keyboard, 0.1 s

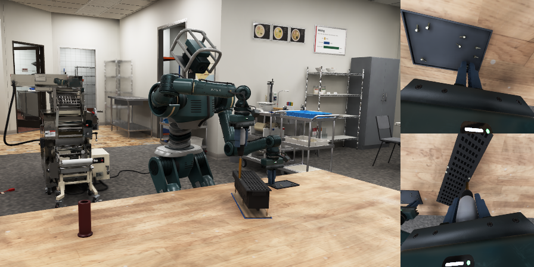R 173 244 1454, 0 100 0, -71 0 -71, 35. L 369 487 1755, 0 100 0, -89 0 -46, 6. Base. Camera 502, 0 14 99, 100 -2 0

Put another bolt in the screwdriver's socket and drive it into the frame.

R> f1 x35 L> x2
